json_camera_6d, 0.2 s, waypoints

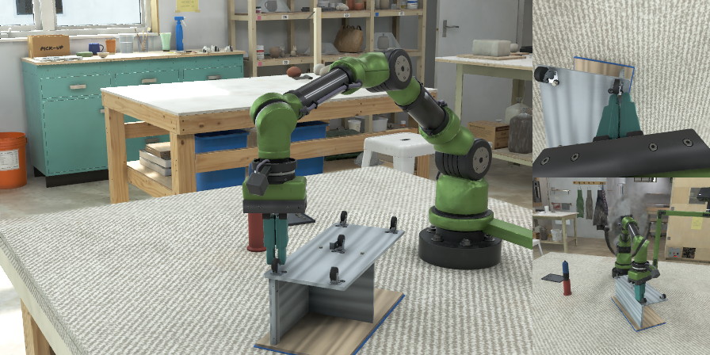R 16 122 1194, 2 98 19, -99 0 12, 6. Camera 540, -2 -97 -23
{"arm": {"position": [0.016, 0.122, 1.194], "rotation": [-0.118, 0.187, -0.975, -0.993, 0.002, 0.121], "gripper": 0.006}}

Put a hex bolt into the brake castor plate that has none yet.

{"arm": {"position": [0.016, 0.123, 1.194], "rotation": [-0.118, 0.187, -0.975, -0.993, 0.002, 0.120], "gripper": 0.000}}
